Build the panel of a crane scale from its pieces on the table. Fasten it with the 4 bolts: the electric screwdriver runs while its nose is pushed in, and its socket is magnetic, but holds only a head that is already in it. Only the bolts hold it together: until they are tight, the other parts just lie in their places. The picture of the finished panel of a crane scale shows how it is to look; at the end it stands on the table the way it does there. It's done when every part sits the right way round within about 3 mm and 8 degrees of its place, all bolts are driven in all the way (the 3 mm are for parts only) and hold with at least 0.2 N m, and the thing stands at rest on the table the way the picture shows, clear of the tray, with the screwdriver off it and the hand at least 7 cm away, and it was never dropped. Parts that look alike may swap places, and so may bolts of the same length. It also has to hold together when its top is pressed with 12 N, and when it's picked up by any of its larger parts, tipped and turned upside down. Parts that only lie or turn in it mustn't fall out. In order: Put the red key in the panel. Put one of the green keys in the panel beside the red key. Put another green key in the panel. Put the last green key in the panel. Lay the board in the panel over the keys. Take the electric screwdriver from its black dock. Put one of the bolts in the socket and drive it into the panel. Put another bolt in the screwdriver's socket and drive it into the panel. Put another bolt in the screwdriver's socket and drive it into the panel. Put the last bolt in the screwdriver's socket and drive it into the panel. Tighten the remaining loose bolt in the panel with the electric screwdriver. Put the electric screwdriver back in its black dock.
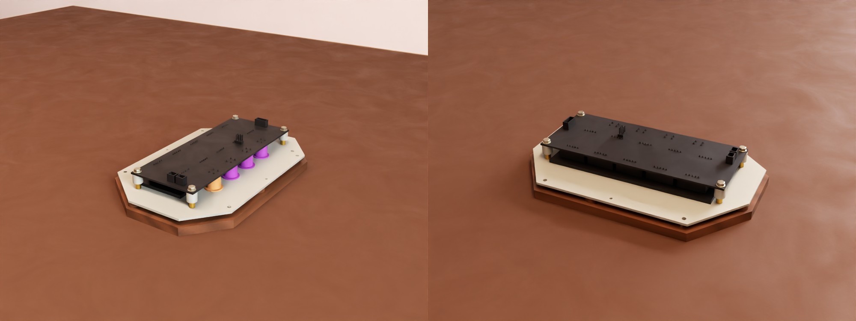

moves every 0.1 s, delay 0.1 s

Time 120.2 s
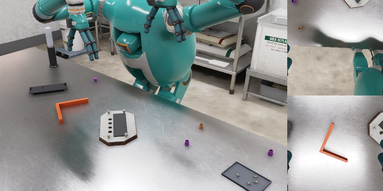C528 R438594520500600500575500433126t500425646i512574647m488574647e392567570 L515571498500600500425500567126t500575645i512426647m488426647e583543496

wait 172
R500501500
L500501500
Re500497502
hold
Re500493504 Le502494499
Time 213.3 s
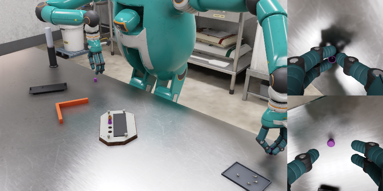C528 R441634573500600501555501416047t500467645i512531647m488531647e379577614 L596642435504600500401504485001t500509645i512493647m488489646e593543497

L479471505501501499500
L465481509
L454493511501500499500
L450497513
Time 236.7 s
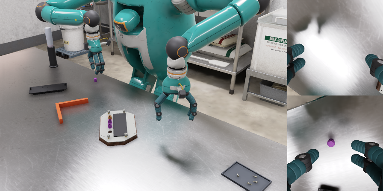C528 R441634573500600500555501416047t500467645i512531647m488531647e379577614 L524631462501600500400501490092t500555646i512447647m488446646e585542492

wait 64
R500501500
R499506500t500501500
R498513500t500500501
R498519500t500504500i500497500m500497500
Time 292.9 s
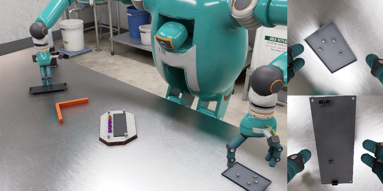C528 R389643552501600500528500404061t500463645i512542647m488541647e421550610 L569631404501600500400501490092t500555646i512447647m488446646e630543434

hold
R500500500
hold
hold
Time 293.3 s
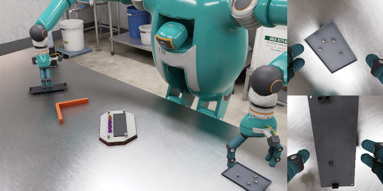C528 R389644553500600500527500404080t500450645i512548647m488548647e421550610 L569631404501600500400501490092t500555646i512447647m488446646e630543434

R500500500499500500500
hold
hold
R500503500
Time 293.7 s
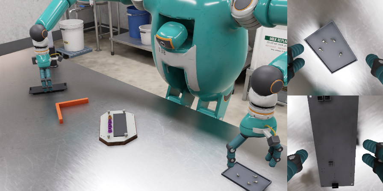C528 R389644553500600499528499404081t500450645i512548647m488549647e422550610 L569631404501600500400501490092t500555646i512447647m488446646e630543434

R500506499
R500508499
R500508500
R500505500
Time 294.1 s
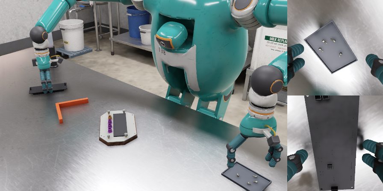C528 R389647552500600499528499404081t500450645i512548647m488549647e421552609 L569631404501600500400501490092t500555646i512447647m488446646e630543434

R500502500
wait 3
Rt500505500i500496500m500495500
Ri500497500m500497500
Rt500507500i500496500m500496500
Rt500505500i500497500m500497500
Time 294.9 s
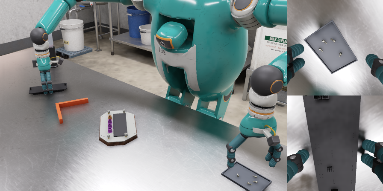C528 R389647552500600499528499404073t500455645i512546647m488546647e421552609 L569631404501600500400501490092t500555646i512447647m488446646e630543434

Rt500504500i500497500
Rt500498500i500499500m500499500
Rt500501500
Rt500504500i500497500m500497500
Rt500506500i500496500m500496500
Rt500505500i500496500m500496500
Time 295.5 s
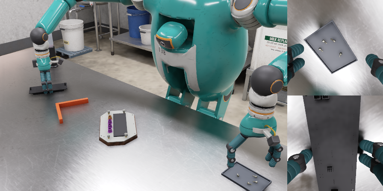C528 R389647552500600499527499404065t500460645i512542647m488542647e421552609 L569631404501600500400501490092t500555646i512447647m488446646e630543434

Rt500505500i500496500m500495500
Ri500495500
Rt500505500
Rt500506499
hold
hold
Rt500505499
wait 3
R500498500
R500494500
R500493500
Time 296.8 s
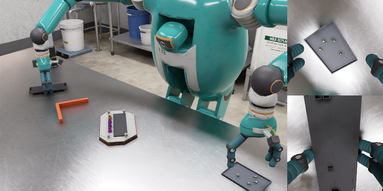C528 R389646552500600499527499404063t500461645i512541647m488541647e421552610 L569631404501600500400501490092t500555646i512447647m488446646e630543434

R500496501
hold
hold
hold
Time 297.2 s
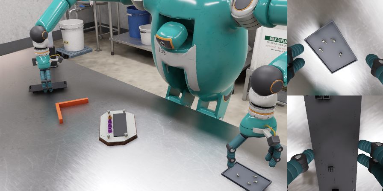C528 R389645552500600499527499404063t500461645i512541647m488541647e421551610 L569631404501600500400501490092t500555646i512447647m488446646e630543434

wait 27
R500499500
R500494500500499500500
R500487499500496500500
R504478496500490500500
R510471491500485500500
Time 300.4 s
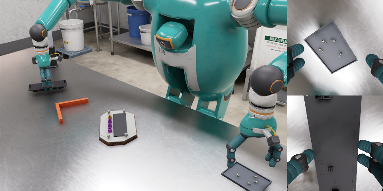C528 R390640552500600499534499406063t500461645i512541647m488541647e422549611 L569631404501600500400501490092t500555646i512447647m488446646e630543434

R519475483500483500500
R526486476501483500500t500505500
R530495471500483500500
R531499470500484499500e494506484
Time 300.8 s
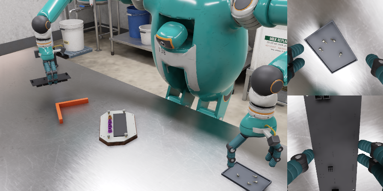C528 R398633544500600500554500416063t500461645i512541647m488541647e421548609 L569631404501600500400501490092t500555646i512447647m488446646e630543434

R531500471500485499500
R531500471500485500500
R532501472500485500500
R532499472500485500500
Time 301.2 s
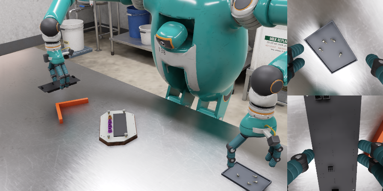C528 R411633531501600500572499431063t500461646i512541647m488541647e418552601 L569631404501600500400501490092t500555646i512447647m488446646e630543434

R532499473500485499500
R531499473500484499500
R531499472500484500500
R532499471499485500500e497509469
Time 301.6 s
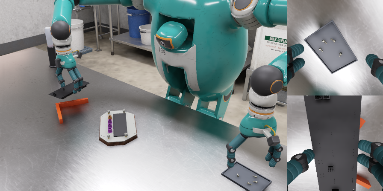C528 R425633519501600500586499449063t500461646i512541647m488541647e417557590 L569631404501600500400501490092t500555646i512447647m488446646e630543434

R532500471500485499500
R531500471500485500500
R530499471500485500500
R531498471499485499500
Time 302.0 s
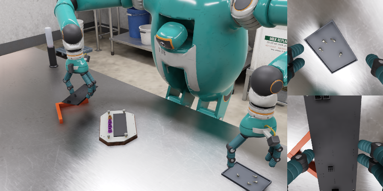C528 R440632505501600500596499473063t500461646i512541647m488541647e416561575 L569631404501600500400501490092t500555646i512447647m488446646e630543434

R532498470499485499500
R532498470500485500500
R531500472500485500500
R531501473500486500500e512504463
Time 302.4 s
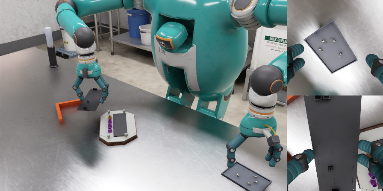C528 R453632492502600500600498495063t500461646i512541647m488541647e420565559 L569631404501600500400501490092t500555646i512447647m488446646e630543434

R530504473500489500500
R530507472499492500500
R529511474499494500500
R527512475499496500500
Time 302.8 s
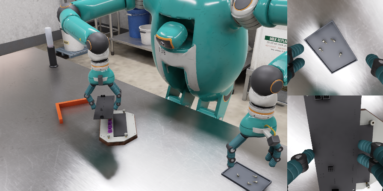C528 R465634482502600501600498508063t500461646i512541647m488541647e426568544 L569631404501600500400501490092t500555646i512447647m488446646e630543434

R521510480
R515509487
R508505493500500500500
R503502498
